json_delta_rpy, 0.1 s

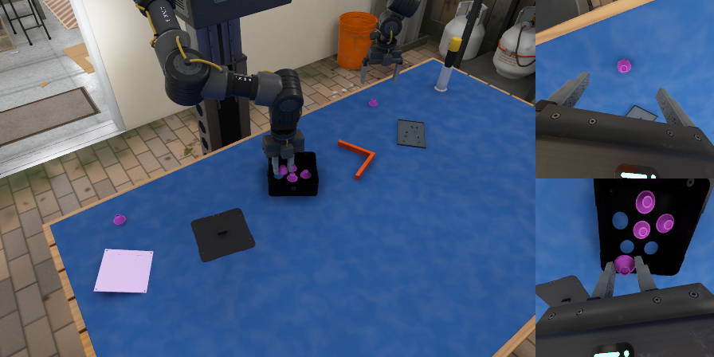R 496 -122 85, -1 0 -100, 32 95 0, 32. L 329 439 111, 0 -1 -100, 50 87 -1, 110. Base. Camera 1181 -625 873, -60 39 -70, 56 83 -2

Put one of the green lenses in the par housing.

{"right": {"position": {"x": 6.7, "y": 11.6, "z": -3.6}, "rotation": {"roll": 0.0, "pitch": -0.4, "yaw": -0.7}, "grip": 0.00}}
